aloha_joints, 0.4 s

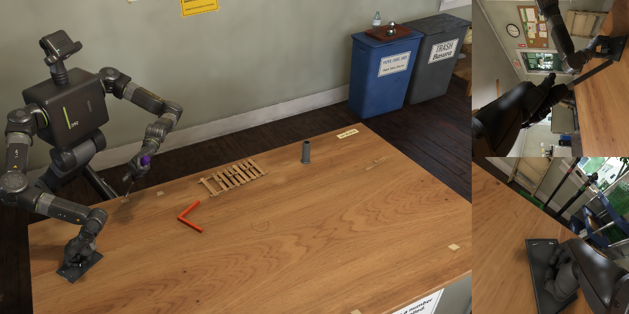R joints 75 43 -98 71 71 -102 160, 461 -400 759, -1 1 -100, -63 -78 0, 3, tips 18 34 106, 18 60 107, 6 44 74, -10 40 66, -21 39 59. L joints 67 17 -61 87 -105 31 117, 581 -120 1025, 71 -44 -55, 28 89 -35, 0, tips 64 -97 79, 21 -29 72, 5 -27 62, -11 -25 57, -29 -45 74. Torso joints 277. Base. Camera 1587 -850 2001, -49 63 -59, 81 59 -5
[1.172, 0.300, -1.066, 1.521, -1.830, 0.545, 2.041, 0.00, 0.064, -0.097, 0.079, 0.021, -0.029, 0.072, 0.005, -0.027, 0.062, -0.011, -0.025, 0.057, -0.029, -0.045, 0.074, 1.310, 0.753, -1.704, 1.246, 1.239, -1.779, 2.797, 0.03, 0.018, 0.034, 0.106, 0.018, 0.060, 0.107, 0.006, 0.044, 0.074, -0.010, 0.040, 0.066, -0.021, 0.039, 0.059, 0.277, 0.000, 0.000, 0.000]

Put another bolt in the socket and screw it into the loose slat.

[1.175, 0.298, -1.066, 1.517, -1.827, 0.550, 2.042, 0.00, 0.064, -0.096, 0.080, 0.022, -0.029, 0.069, 0.005, -0.028, 0.061, -0.011, -0.026, 0.054, -0.029, -0.045, 0.074, 1.304, 0.750, -1.704, 1.239, 1.236, -1.772, 2.796, 0.00, 0.018, 0.038, 0.106, 0.018, 0.056, 0.108, 0.006, 0.044, 0.074, -0.010, 0.040, 0.065, -0.021, 0.039, 0.059, 0.277, 0.000, 0.000, 0.000]
